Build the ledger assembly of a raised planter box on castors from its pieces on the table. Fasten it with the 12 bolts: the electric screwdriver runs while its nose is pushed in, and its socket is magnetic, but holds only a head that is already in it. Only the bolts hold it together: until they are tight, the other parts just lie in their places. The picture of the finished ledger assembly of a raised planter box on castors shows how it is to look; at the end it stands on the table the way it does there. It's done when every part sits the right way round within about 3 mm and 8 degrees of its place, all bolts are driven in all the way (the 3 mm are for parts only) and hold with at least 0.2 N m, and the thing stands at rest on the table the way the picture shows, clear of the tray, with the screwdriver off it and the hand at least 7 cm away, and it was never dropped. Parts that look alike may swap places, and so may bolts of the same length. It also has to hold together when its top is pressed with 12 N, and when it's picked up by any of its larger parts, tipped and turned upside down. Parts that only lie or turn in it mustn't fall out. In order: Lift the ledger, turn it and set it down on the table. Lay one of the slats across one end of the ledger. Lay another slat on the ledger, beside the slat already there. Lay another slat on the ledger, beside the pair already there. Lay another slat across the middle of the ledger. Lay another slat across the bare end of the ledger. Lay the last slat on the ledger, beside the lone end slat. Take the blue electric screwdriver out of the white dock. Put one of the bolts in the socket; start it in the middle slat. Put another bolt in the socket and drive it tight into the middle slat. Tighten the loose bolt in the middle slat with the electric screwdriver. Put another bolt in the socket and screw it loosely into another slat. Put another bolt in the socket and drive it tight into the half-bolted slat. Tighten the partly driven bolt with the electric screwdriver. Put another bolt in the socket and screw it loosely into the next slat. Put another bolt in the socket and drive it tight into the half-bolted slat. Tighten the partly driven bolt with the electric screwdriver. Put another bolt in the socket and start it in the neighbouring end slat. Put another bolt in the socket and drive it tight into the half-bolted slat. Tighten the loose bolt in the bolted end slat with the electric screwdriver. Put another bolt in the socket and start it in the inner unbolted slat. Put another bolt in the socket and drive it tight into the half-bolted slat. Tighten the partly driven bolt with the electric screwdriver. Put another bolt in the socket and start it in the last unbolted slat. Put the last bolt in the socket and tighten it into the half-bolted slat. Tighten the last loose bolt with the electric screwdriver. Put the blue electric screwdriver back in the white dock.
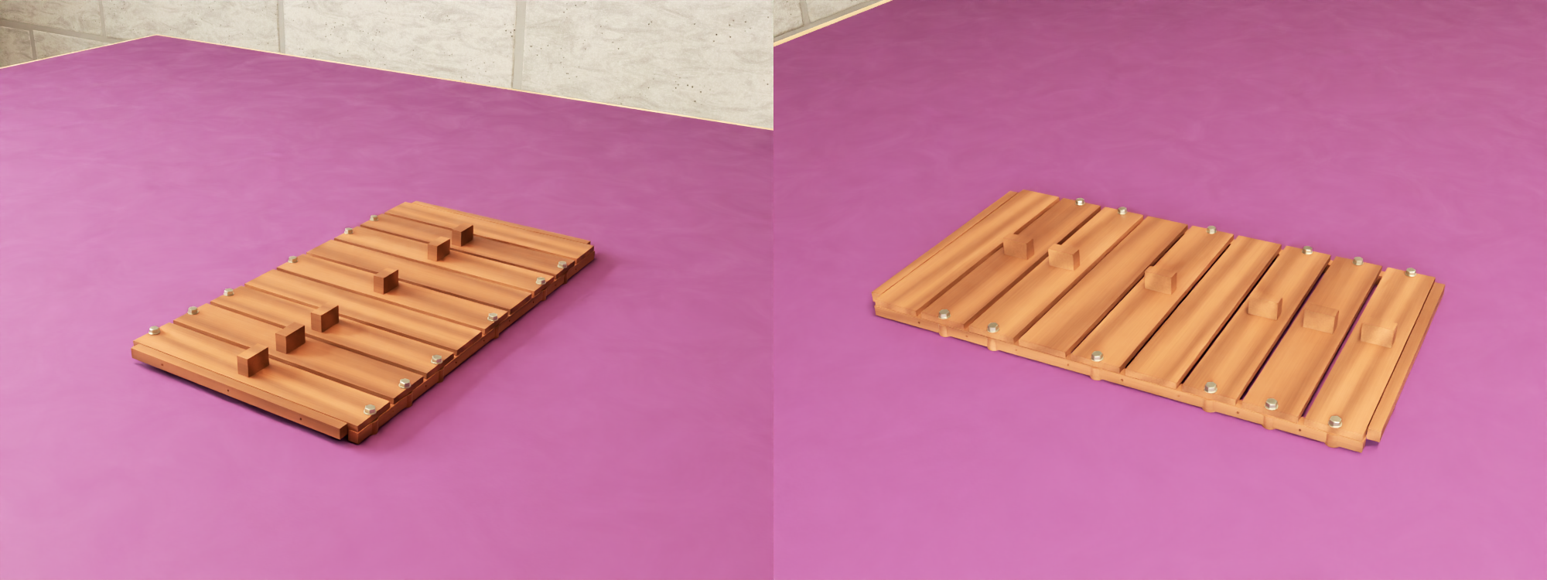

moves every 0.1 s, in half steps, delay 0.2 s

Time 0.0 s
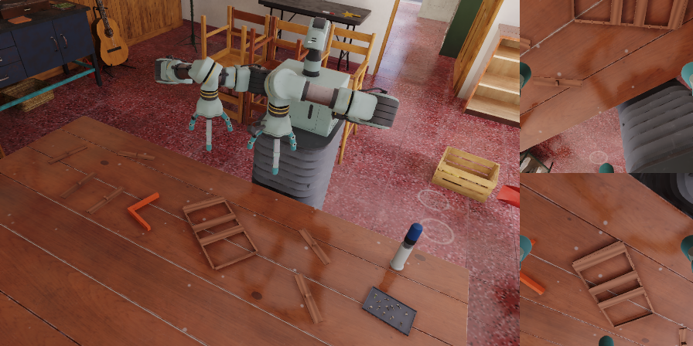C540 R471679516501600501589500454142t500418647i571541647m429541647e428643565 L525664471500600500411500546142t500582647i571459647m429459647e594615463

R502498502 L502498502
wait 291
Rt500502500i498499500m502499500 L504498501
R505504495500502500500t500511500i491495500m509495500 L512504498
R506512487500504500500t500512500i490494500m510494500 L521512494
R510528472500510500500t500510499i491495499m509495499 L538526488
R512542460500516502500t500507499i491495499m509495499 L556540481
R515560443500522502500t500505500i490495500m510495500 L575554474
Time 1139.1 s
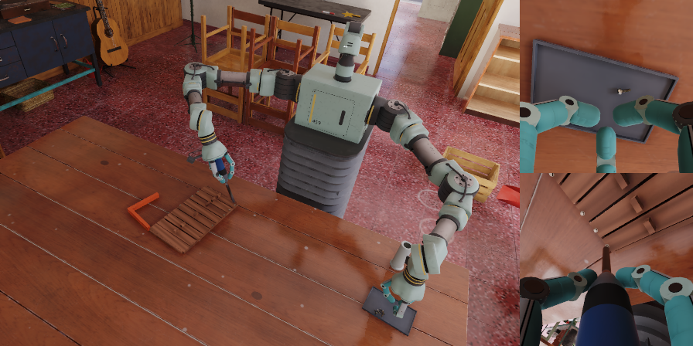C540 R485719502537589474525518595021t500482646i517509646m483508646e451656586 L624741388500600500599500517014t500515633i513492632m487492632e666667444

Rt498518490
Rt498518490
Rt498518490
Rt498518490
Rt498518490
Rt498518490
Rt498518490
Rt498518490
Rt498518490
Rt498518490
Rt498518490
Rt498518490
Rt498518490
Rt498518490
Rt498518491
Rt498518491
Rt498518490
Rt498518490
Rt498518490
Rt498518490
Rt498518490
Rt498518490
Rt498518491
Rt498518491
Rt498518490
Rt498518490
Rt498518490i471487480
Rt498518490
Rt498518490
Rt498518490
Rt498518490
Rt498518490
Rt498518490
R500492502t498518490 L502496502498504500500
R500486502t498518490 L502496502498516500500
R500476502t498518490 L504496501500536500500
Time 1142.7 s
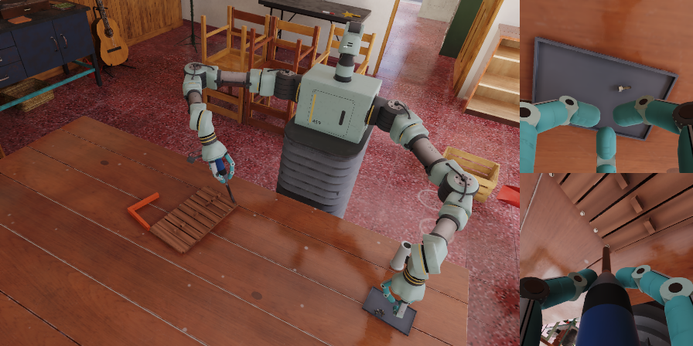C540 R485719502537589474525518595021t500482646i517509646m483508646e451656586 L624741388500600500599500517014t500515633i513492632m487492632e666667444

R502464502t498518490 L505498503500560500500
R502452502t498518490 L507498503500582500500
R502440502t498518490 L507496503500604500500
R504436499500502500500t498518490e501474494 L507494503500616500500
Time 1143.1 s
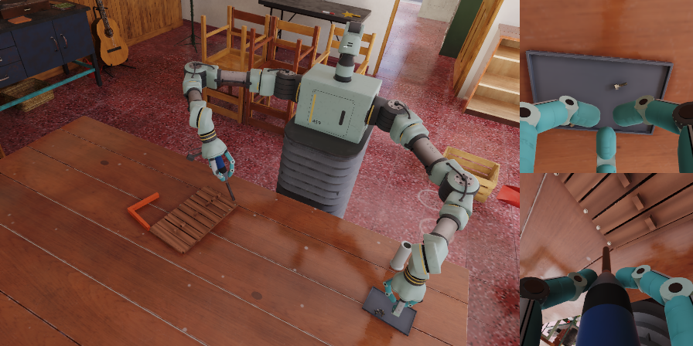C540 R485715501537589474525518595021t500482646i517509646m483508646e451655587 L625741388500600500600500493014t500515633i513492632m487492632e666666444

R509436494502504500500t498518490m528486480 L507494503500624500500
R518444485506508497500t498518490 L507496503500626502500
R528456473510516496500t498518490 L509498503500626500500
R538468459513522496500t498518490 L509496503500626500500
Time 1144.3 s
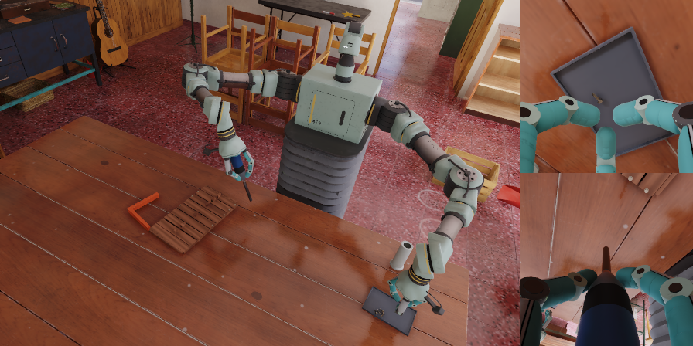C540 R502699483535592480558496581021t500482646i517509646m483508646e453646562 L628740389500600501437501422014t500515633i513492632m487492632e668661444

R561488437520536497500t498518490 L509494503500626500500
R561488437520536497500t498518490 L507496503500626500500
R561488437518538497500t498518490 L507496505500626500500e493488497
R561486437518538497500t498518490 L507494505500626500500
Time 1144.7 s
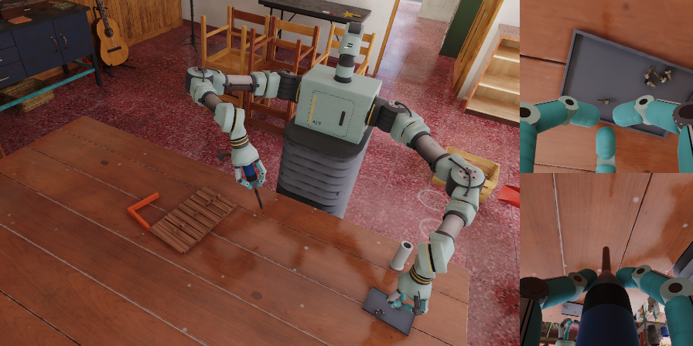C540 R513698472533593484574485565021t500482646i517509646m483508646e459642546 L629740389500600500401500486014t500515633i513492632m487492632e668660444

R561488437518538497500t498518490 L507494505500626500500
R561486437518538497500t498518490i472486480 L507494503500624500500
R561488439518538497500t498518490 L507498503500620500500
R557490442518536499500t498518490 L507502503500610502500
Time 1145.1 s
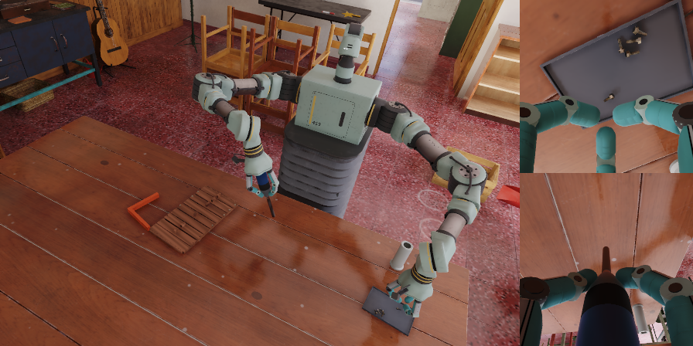C540 R523697461532594488586477545021t500482646i517509646m483508646e468641531 L630740389501600500418501557014t500515633i513492632m487492632e669658444

R550490449516534499500t498518491 L505508503500592500500
R542490457512528500500t498518490 L503512506500568500500
R530490471508520499500t498518490 L501512504500544500500
R517492483504512499500t498518490 L499508504500522500500
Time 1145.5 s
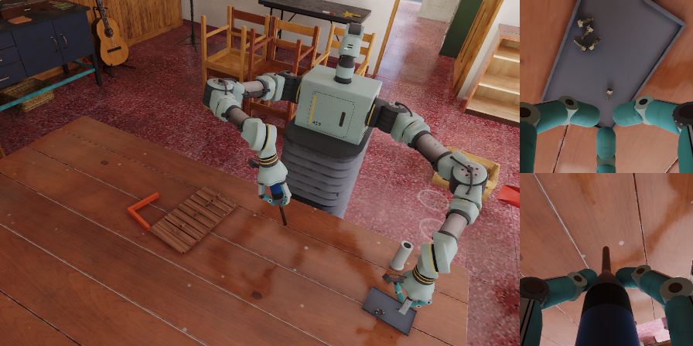C540 R533696450530595492593472523021t500482646i517509646m483508646e479639518 L632741388500600500467500595014t500515633i513492632m487492632e670657444

R507494495t498518491 L499504504
Rt498518491 L499500504500502500500
Rt498518490
R501496504500500500500t498518490 L501496504
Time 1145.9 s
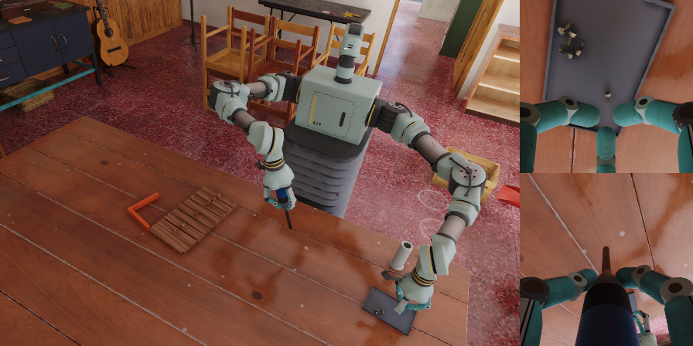C540 R536695447530595492595472515021t500482646i517509646m483508646e484638513 L631743389500600500481500598014t500515633i513492632m487492632e669658444

Rt498518490
Rt498518490
Rt498518490
Rt498518490
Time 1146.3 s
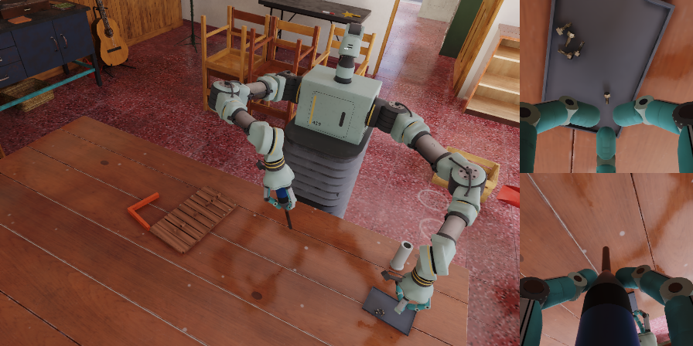C540 R537695447530595492595472515021t500482646i517509646m483508646e484638513 L632743389500600500482500598014t500515633i513492632m487492632e669659444

Rt498518490
Rt498518490
Rt498518490
Rt498518490
Rt498518490
Rt498518490
Rt498518490
Rt498518490
Rt498518490
Rt498518490
Rt498518490
Rt498518490
Rt498518490
Rt498518490
Rt498518490
Rt498518490
Rt498518490 L501502504500498500500
Rt498518490 L503512504500496500500
Rt498518490 L503524504500494500500
Rt498518490 L502532502498494500500
Rt498518490 L500532502
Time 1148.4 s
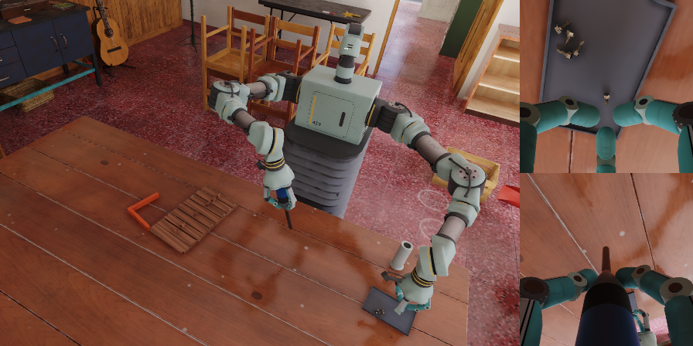C540 R536695447530595492595472515021t500482646i517509646m483508646e484638513 L632745389500600500480500598014t500515633i513492632m487492632e669659444

Rt498518490 L500528502
Rt498518490 L499518504
Rt498518490 L499512504
Rt498518490
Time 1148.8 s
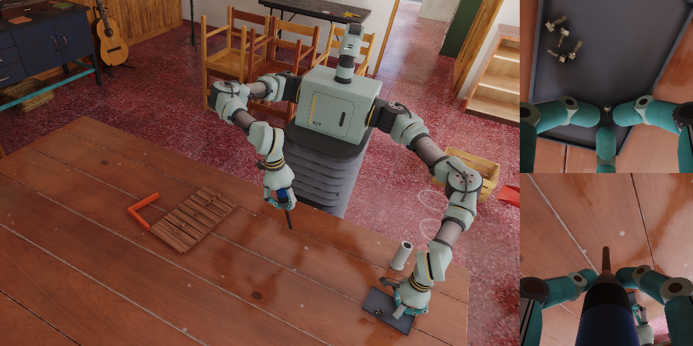C540 R536695447530595492595472515021t500482646i517509646m483508646e484638513 L632750388500600500478500598014t500515632i513492632m487492632e668663444

Rt498518490 Lt500500501m500500501
Rt498518490 Li499501500m501501500
Rt498518490 Lt500498499i497503498m503502498
Rt498518490 Lt500496498i494504496m506504496
Rt498518490 L501508504
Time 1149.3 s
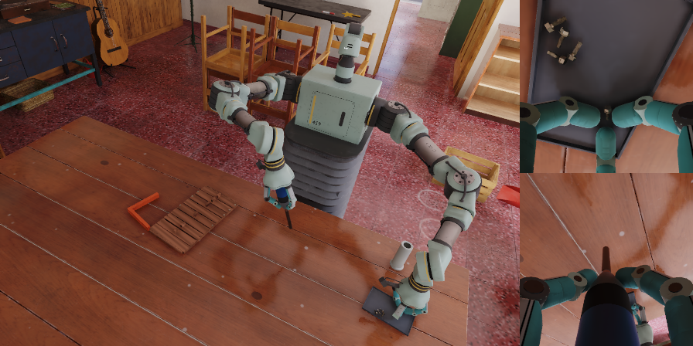C540 R537695447530595492595472515021t500482646i517509646m483508646e484639513 L632750389500600499478501597013t500514632i512492632m488492632e668663444

Rt498518490 Lt500497499i496502498m504503498
Rt498518490
Rt498518490 Lt500500501i498501500m502501500
Rt498518490 Lt500501502i500500501m500500501
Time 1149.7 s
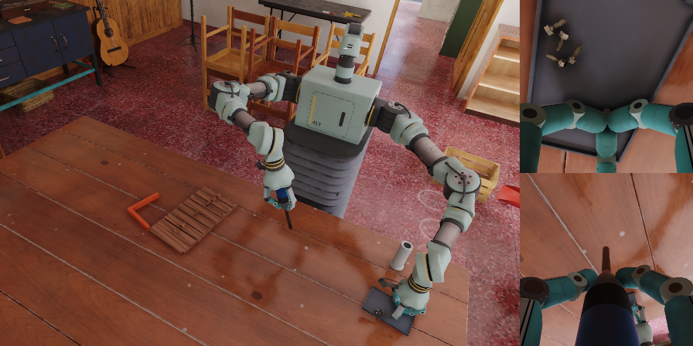C540 R536695447530595492595472515021t500482646i517509646m483508646e484639513 L632751388499600500478500598002t500510629i508496628m492496628e667664444

Rt498518490
Rt498518490 Li499500501
Rt498518490
Rt498518490
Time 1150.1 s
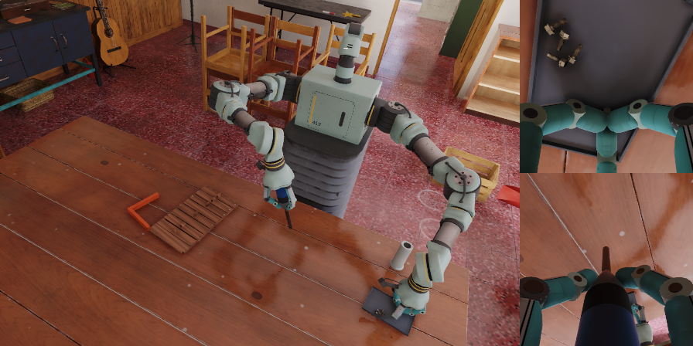C540 R536695447530595492595472515021t500482646i517509646m483508646e484638513 L632751388499600499478501598002t500509629i508496629m492496629e668664444

Rt498518490 Lt500500502m501500501
Rt498518490
Rt498518490
Rt498518490 Lt500500501i498500500
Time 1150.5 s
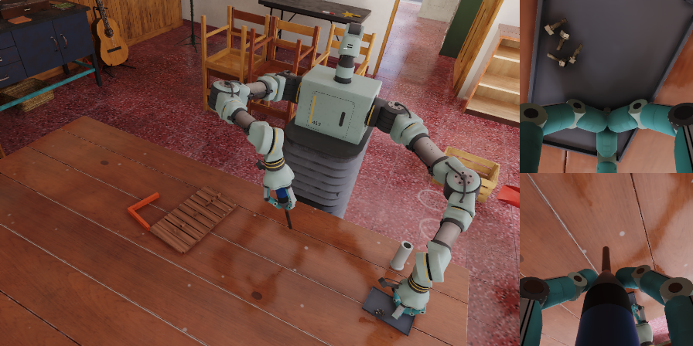C540 R536695447530595492595472515021t500482646i517509646m483508646e484638513 L632751388499600499478501598001t500509629i507496629m492496629e668664444

Rt498518490 Lm501501500
Rt498518490
Rt498518490
Rt498518490
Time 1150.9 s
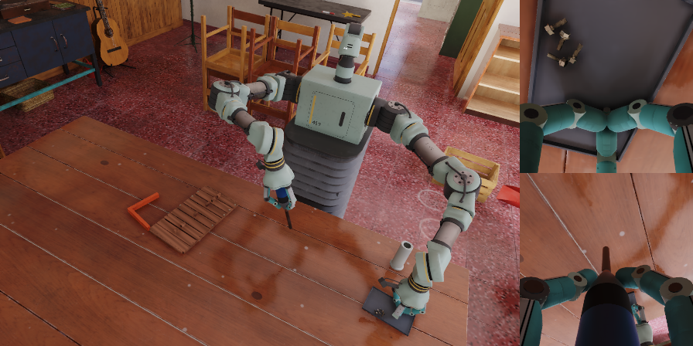C540 R536695447530595492595472515021t500482646i517509646m483508646e484639513 L632751388499600499478501598001t500509630i507496630m493496630e668664444

Rt498518490i472487480
Rt498518490
Rt498518491
Rt498518491
Rt498518491
Rt498518490
Rt498518490 L503502506
Rt498518490 L503500506
Rt498518490 L503490506
Rt498518491 L503478506m502501500
Rt498518491 L497462509500500502500t500499501
Rt498518491 L486448512501500504500i498501499
Rt498518490 L471448523504500512500
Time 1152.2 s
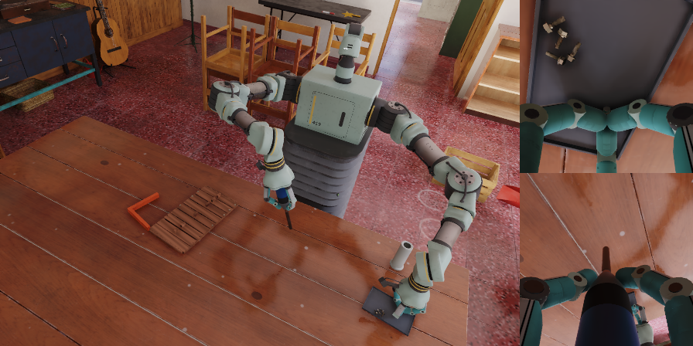C540 R537695447530595492595472515021t500482646i517509646m483508646e484639513 L632750389500600499478500598001t500509630i507496630m493496630e668663444

Rt498518490 L453454536507500517500t500499500i497501499m502501499
Rt498518490 L435466549510500527500
Rt498518490 L418478558511500533500
Rt498518491 L407486564512500538500t500498499i497502498m503502498
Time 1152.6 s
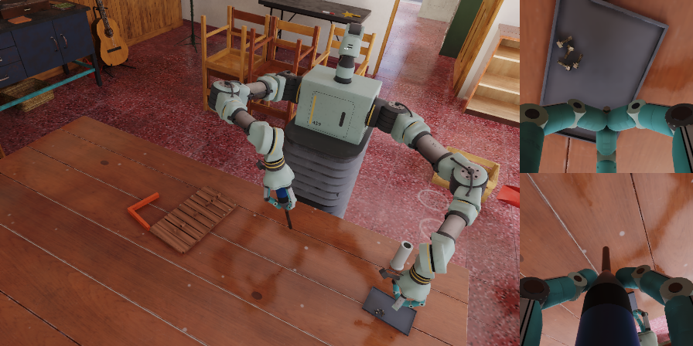C540 R536695447530595492595472515021t500482646i517509646m483508646e484638513 L628743392494600501478498598001t500509631i507496631m493496631e671659445

Rt498518491 L402492569513500540500
Rt498518491 L402492569513500540500
R499498504t498518490 L402494569513500540500
R501502504t498518490 L402492569513500540500
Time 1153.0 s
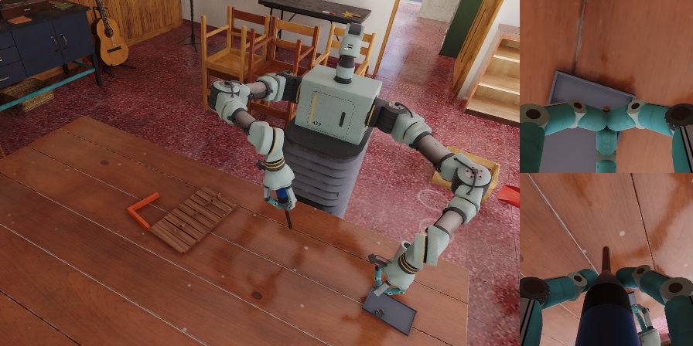C540 R536695447530595492595472515021t500482646i517509646m483508646e484638513 L612740402474596508480486597001t500509631i507496631m493496631e675661446

R500506502t498518490 L402492569513500540500
R502506502t498518490 L400492569511500541500
R503506504t498518491 L400494569511500541500e488542502
R503504504t498518491 L400496569513500540500
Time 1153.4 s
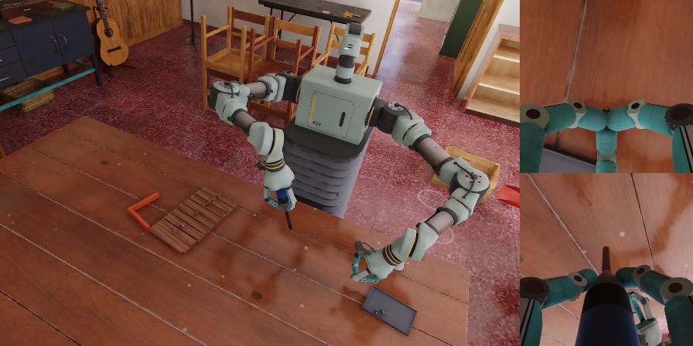C540 R537696447530595492595472515021t500482646i517509646m483508646e484639513 L595739413452587515484475595001t500509631i507496631m493496631e676667447

R503504504t498518490 L402494569513500540500
Rt498518490 L404496569513500540500
Rt498518490 L402494569513500540500
Rt498518491 L402492569513500540500
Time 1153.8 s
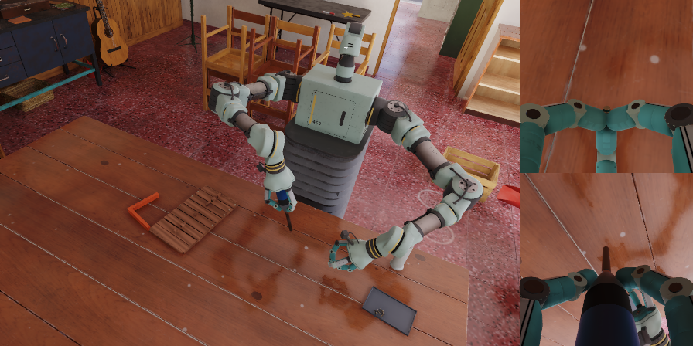C540 R537698447530595492595472515021t500482646i517509646m483508646e484640512 L577738425434572521491465593001t500509631i507496631m493496631e674674448

Rt498518491 L404490567510500539500
Rt498518490 L412488559509498533500
Rt498518490 L425486549506500525500
Rt498518490 L443486536505500517500
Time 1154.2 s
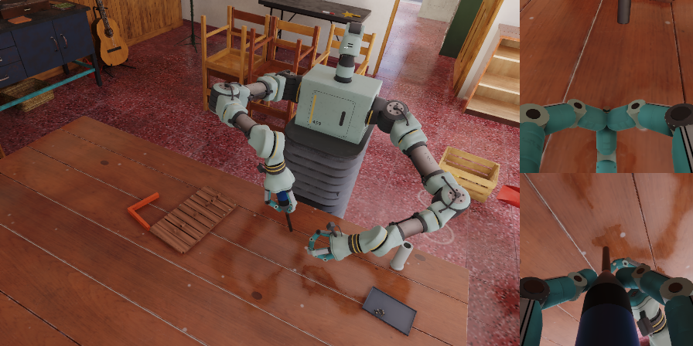C540 R537698447530595492595472515021t500482646i517509646m483508646e484640512 L560737436419553526501457590001t500509631i507496631m493496631e670686449

Rt498518491 L461488525e475516496
Rt498518491 L478490514
Rt498518490
Rt498518490
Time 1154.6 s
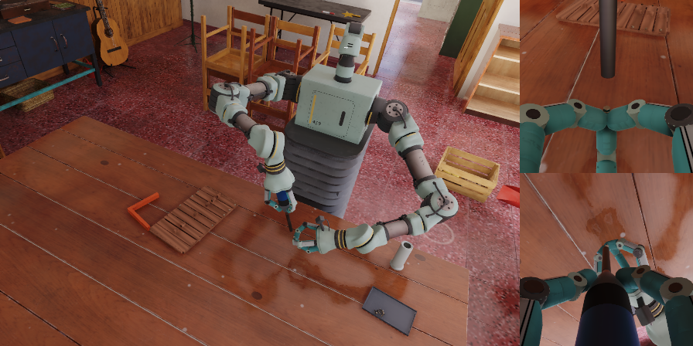C540 R537698447530595492595472515021t500482646i517509646m483508646e484640512 L549735443413541527506454589001t500509631i507496631m493496631e664693450

Rt498518490
Rt498518491
Rt498518491
Rt498518490
Rt498518490
Rt498518490
Rt498518491
Rt498518491
Rt498518490
Rt498518490
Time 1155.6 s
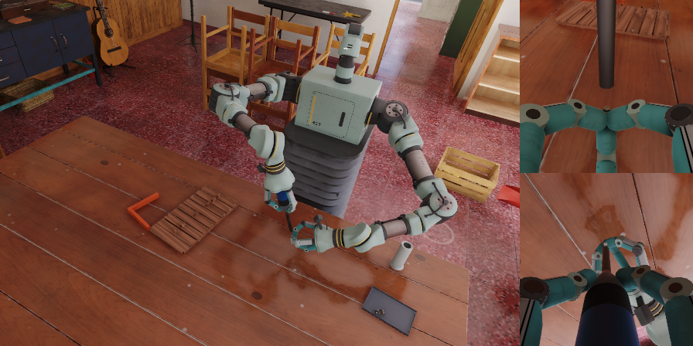C540 R537698447530595492595472515021t500482646i517509646m483508646e484640512 L547734443413541527506454589001t500509631i507496631m493496631e664692450

Rt498518490
Rt498518490
Rt498518490
Rt498518491
Rt498518491
Rt498518490
Rt498518490
Rt498518490
Rt498518490
Rt498518490
Rt498518490
Rt498518490
Rt498518490
Rt498518490
Rt498518490
Rt498518490
Rt498518490
Rt498518490
Rt498518490
Rt498518490
Rt498518490
Rt498518490
Rt498518490
Rt498518490
Rt498518490
Rt498518490
R499498504t498518490
R501506504t498518490
R503514504t498518490
R504520501t498518490
R506520501t498518490
R504518501t498518490
R504512501t498518490
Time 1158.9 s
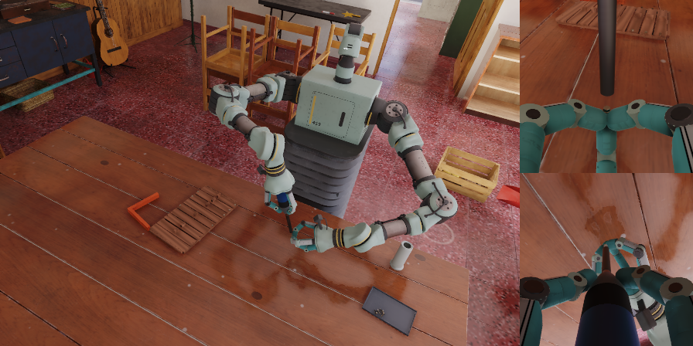C540 R538700447530595492595472515021t500482646i517509646m483508646e484642512 L547734443413541527506454589001t500509631i507496631m493496631e664692450

R502508502t498518490
R502504502496490501500t498518490
R501500504487456504500t498518490
R501498504475422508500t498518490
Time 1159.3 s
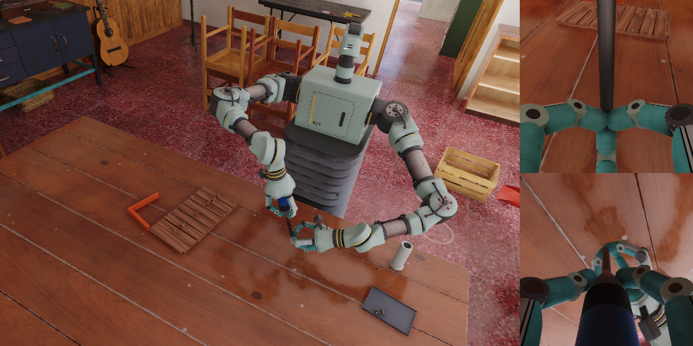C540 R539704446530595492595472515021t500482646i517509646m483508646e484644511 L547734443413541527506454589001t500509631i507496631m493496631e664692450

R501496504469396511500t498518490
R502496502473412510500t498518490
R502496502492476503500t498518490m528486480
R501496504513546496500t498518490
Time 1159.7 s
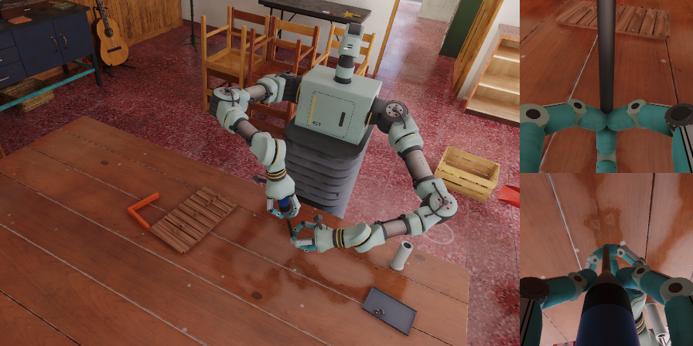C540 R539704446529595492583478551021t500482646i517509646m483508646e485644511 L547734443413541527506454589001t500508631i507496631m493496631e664692450

R499496504529594491500t498518491m529486480
R497496505533610489500t498518490
R499496504535612488500t498518490
R499496504533610489500t498518490
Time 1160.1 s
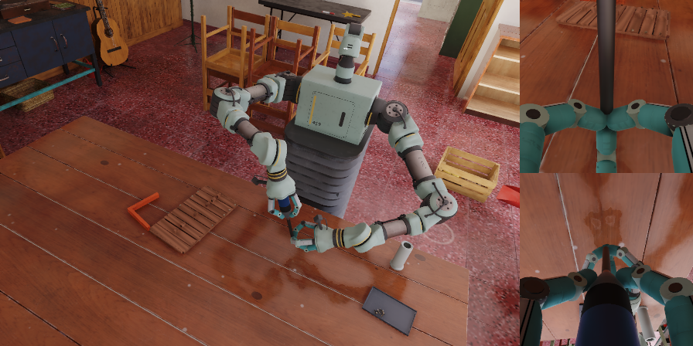C540 R539704446529595493586477545021t500482646i517509646m483508646e485644511 L548734443413541527506454589001t500508631i507496631m493496631e664692450

R499496504531598491500t498518490
R499496506521570494500t498518490
R499496504502506500500t498518490
R498496502483444505500t498518490m528486480
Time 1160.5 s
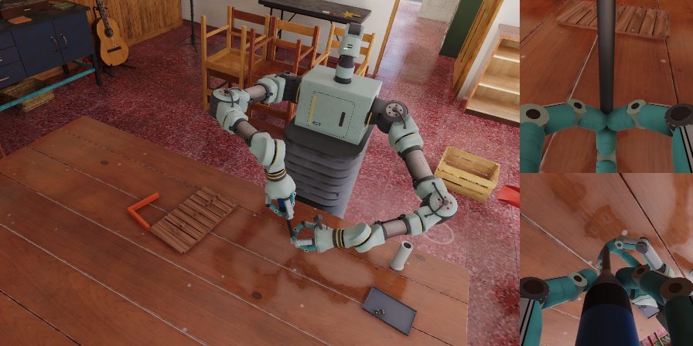C540 R539704446530595492593469479021t500482646i517509646m483508646e484645511 L547734443413541527506454589001t500508631i507496631m493496631e664692450

R500494502471402509500t498518491m528486481
R500494502471404511500t498518490m529486480
R501494504483446507500t498518490
R501496504496488503500t498518490
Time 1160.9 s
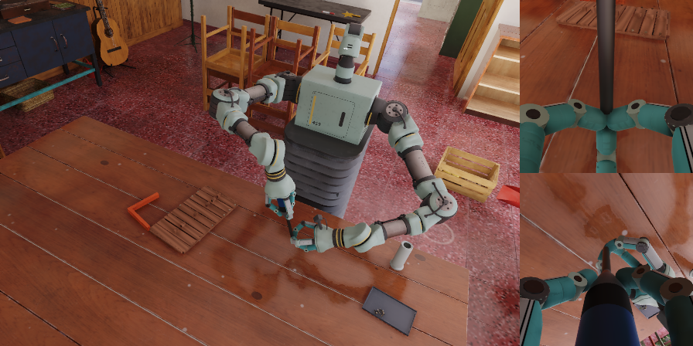C540 R539704446530595493595469494021t500482646i517509646m483508646e484645511 L547734444413541527506454589001t500508631i507496631m493496631e664692450

Rt498518490
R499496504502508500500t498518490
Rt498518490
Rt498518490
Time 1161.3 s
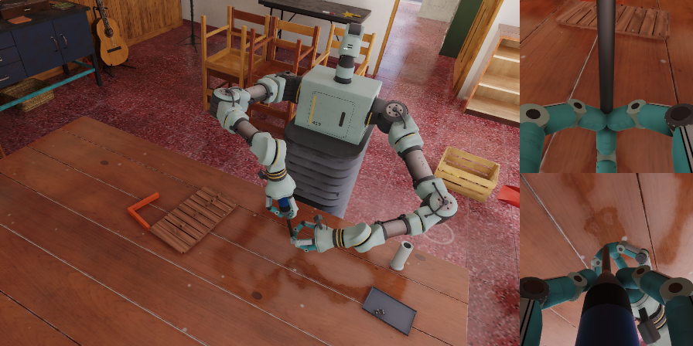C540 R539704446529595493595472516021t500482646i517509646m483508646e485644511 L547734443413541527506454589001t500508631i507496631m493496631e664692450

Rt498518490
Rt498518490
Rt498518490
Rt498518490
Rt498518490
Rt498518490
Rt498518490
Rt498518490
Rt498518490
Rt498518490
Rt498518490
Rt498518490
Rt498518490
Rt498518490
Rt498518490m529487480
Rt498518490
Rt498518490
R500496502502502500500t498518490
R501496504510526496500t498518490
R499496504519562495500t498518490
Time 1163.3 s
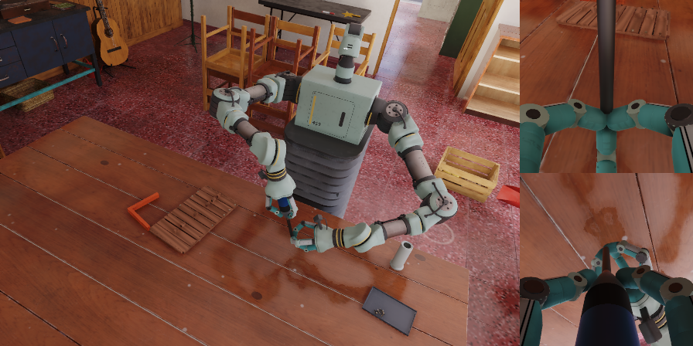C540 R539704446529595492595472515021t500482646i517509646m483508646e485644511 L547734443413541527506454589001t500508631i507496631m493496631e664692450

R499496506529594491500t498518490
R499496506531606491500t498518490
R499496504517558495500t498518490i472486480m528487481
R498496502496486501500t498518490
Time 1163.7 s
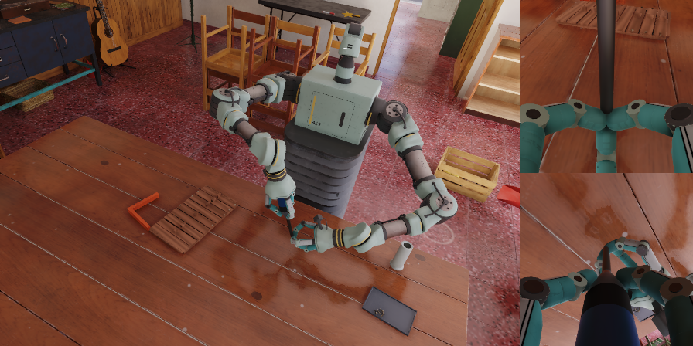C540 R539704446530595493594469485021t500482646i517509646m483508646e485645511 L547734443413541527506454589001t500508631i507496631m493496631e664692450

R500496500477424508500t498518490m529486480
R502496502469396509500t498518490
R503496504465388512500t498518490
R499496504465388512500t498518490
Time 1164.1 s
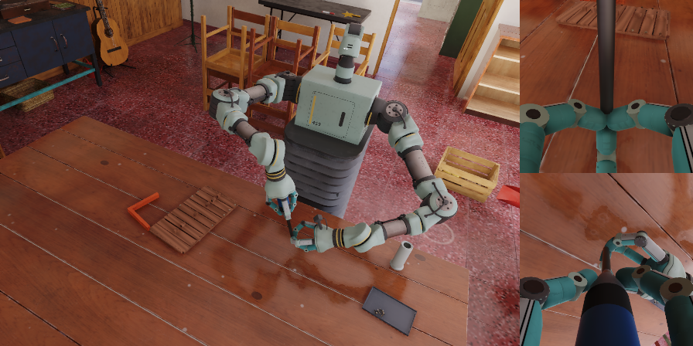C540 R539704446530595493592469475021t500482646i517509646m483508646e484645511 L547734443413541527506454589001t500508631i507496631m493496631e664692450

R500496502465388512500t498518490
R502496502467390511500t498518490
R502496502483440505500t498518490
R501496506504512499500t498518490
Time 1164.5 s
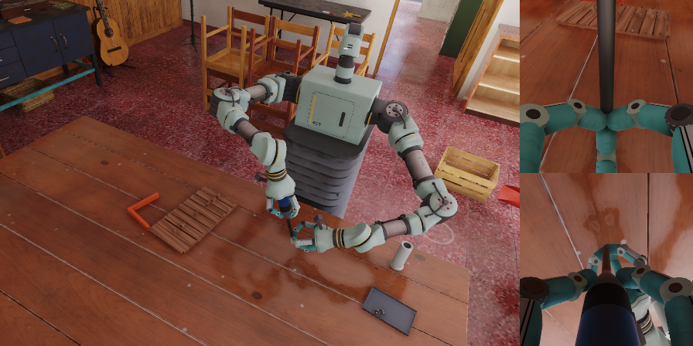C540 R539704446529595492587477543021t500482646i517509646m483508646e485644511 L547734443413541527506454589001t500508631i507496631m493496631e664692450

R497496507523578492500t498518490m530486479
R497496505531606491500t498518490
R496496503533612489500t498518490m529487480
R499496504533610491500t498518490
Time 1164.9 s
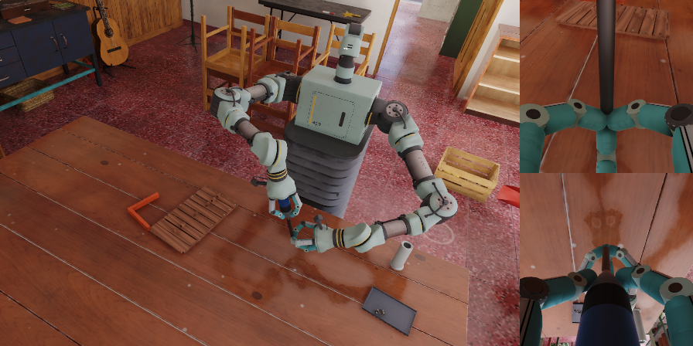C540 R539704446529595493583479552021t500482646i517509646m483508646e485644511 L548734443413541527506454589001t500508631i507496631m493496631e664692450

R501496504519558495500t498518491m529486480
R501496504496488501500t498518490
R500496502485450505500t498518490
R499496504487458504500t498518490
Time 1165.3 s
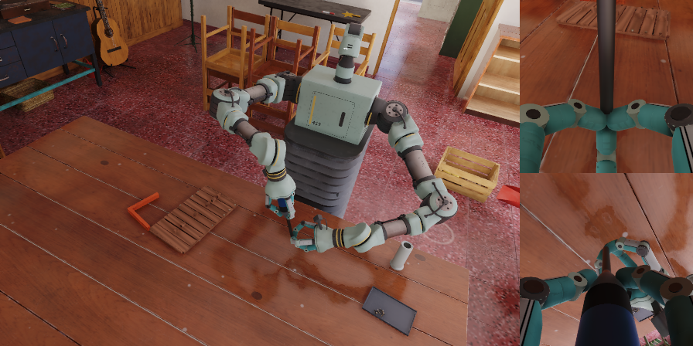C540 R539704446530595493595470491021t500482646i517509646m483508646e485645511 L547734443413541527506454589001t500508631i507496631m493496631e664692450

Rt498518491
Rt498518490
Rt498518490
Rt498518490
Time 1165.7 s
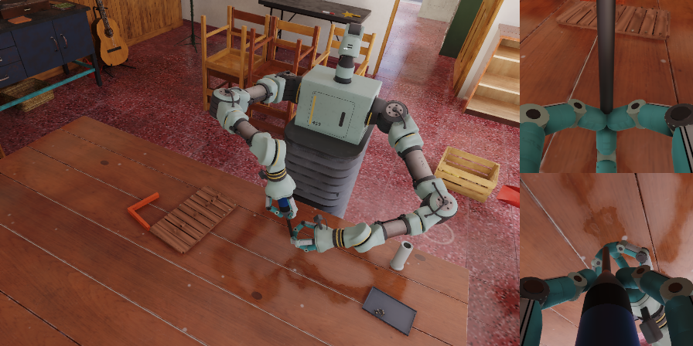C540 R539704446530595493595472514021t500482646i517509646m483508646e485644511 L547734443413541527506454589001t500508631i507496631m493496631e664692450

Rt498518490
Rt498518490
Rt498518490
Rt498518490
Rt498518490
Rt498518490
Rt498518490
Rt498518490
Rt498518490
Rt498518490
Rt498518490
Rt498518490
Rt498518490
Rt498518490
Rt498518490
Rt498518490
R499494504t498518490
R499490504t498518490
R497482505t498518490
R493474505t498518490
R491468506t498518490
